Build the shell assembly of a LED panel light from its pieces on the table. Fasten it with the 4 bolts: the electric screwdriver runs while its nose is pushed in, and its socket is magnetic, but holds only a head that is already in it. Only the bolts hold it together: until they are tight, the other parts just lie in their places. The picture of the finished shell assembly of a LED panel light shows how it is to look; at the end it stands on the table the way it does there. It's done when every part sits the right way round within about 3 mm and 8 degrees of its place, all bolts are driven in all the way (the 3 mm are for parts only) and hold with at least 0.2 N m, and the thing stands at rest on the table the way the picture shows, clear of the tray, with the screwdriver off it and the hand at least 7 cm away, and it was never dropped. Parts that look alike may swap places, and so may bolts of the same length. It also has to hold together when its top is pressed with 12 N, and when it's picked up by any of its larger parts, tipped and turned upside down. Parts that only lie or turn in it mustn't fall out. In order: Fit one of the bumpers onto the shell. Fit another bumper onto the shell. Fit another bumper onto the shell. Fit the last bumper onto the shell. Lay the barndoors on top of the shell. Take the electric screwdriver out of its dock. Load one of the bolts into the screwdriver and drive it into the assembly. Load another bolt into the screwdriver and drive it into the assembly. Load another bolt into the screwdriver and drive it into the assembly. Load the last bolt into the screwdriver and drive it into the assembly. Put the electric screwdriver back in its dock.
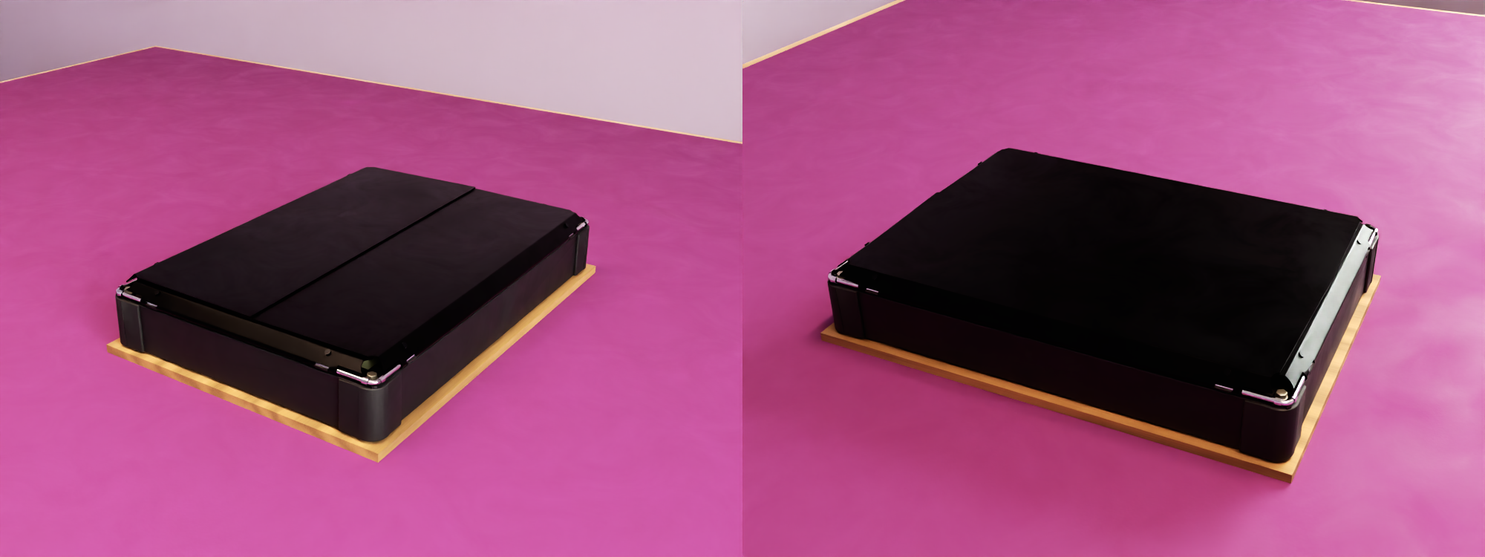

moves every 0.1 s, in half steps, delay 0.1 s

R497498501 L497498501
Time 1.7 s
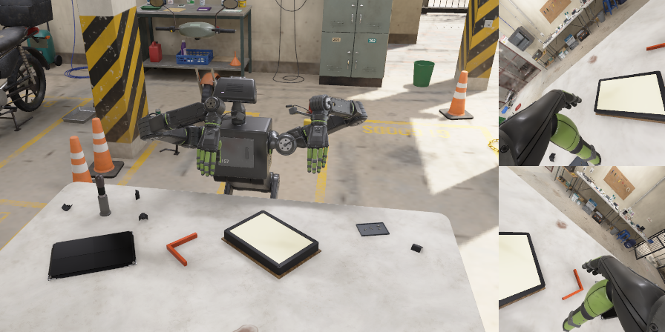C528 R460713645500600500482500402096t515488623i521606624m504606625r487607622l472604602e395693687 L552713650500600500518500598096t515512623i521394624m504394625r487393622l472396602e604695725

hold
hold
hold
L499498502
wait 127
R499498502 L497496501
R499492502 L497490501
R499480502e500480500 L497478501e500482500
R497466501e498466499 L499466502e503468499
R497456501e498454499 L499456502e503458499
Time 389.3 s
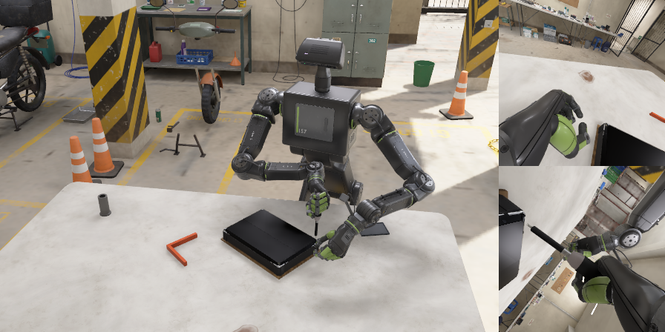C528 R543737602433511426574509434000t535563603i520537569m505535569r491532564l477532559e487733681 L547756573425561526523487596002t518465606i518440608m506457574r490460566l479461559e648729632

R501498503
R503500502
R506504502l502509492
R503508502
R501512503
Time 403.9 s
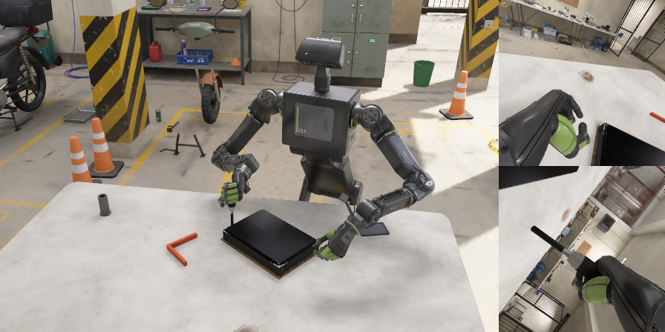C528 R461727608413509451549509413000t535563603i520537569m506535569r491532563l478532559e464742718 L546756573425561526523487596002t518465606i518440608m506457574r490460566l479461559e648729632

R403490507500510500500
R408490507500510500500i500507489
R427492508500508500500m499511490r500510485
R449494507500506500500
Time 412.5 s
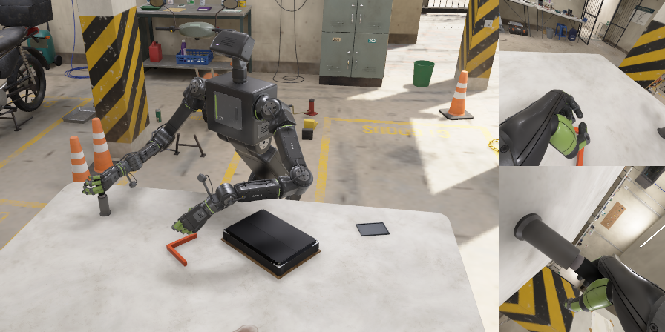C528 R324754678401510487514509401061t522506627i522585628m505578624r488559617l474547601e389747781 L426756614434561545547487587002t518465606i518440608m506457574r490460566l479461559e539729644

Ri499509498m500511499r501515499l500527493
Rr500511498l503509495
R501498503l502506497
R508496503
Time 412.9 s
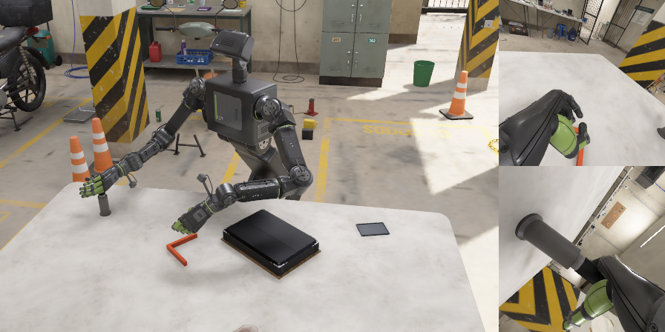C528 R324754679401510487514509401096t516488623i521605624m504605626r488601623l470601604e389747781 L426756614434561545547487587002t518465606i518440608m506457574r490460566l479461559e539729644

R517496504l501501500
R533494505r500501500l501500500
R546494507
R561494510l500501500
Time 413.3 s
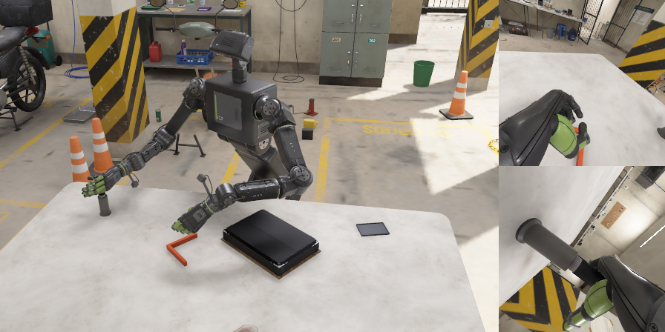C528 R327754679401510487514509401096t515488623i521605625m504606626r488606622l472604603e390748782 L426756614435561545547486587002t518465606i518440608m506457574r490460566l479461559e539729644

R571492510
R581490509
R581488509
R562490508
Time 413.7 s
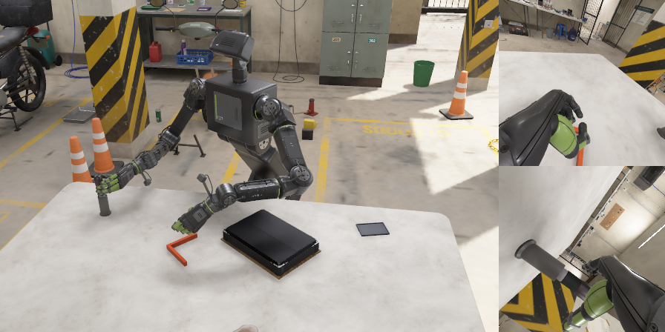C528 R342752681401510487514509401096t515488623i521604625m504606626r488607622l472604602e396752785 L426756614435561545547487587002t518465606i518440608m506457574r490460566l479461559e539729644

R540494508
R520496506
R507498505
hold
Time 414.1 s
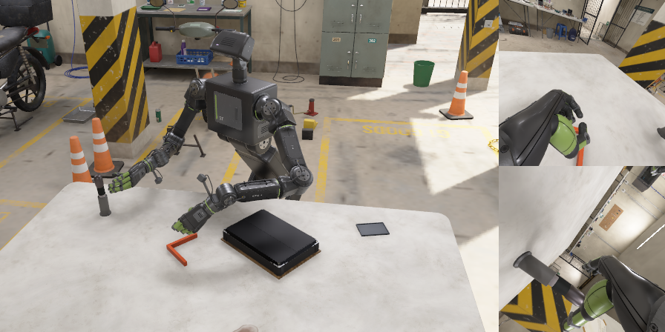C528 R352751682401510487514509401096t515488623i521604625m504606626r488607622l472604602e400754786 L426756614434561545547487587002t518465606i518440608m506457574r490460566l479461559e539729644

hold
hold
hold
hold
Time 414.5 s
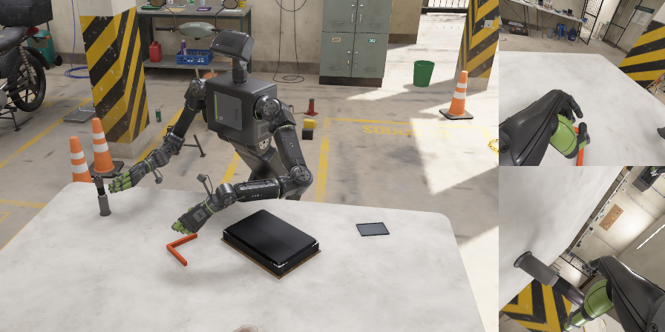C528 R352751682401510487514509401096t515488623i521604625m504606626r488607622l472604602e401754786 L426756614434561545547487587002t518465606i518440608m506457574r490460566l479461559e539729644

hold
hold
hold
hold
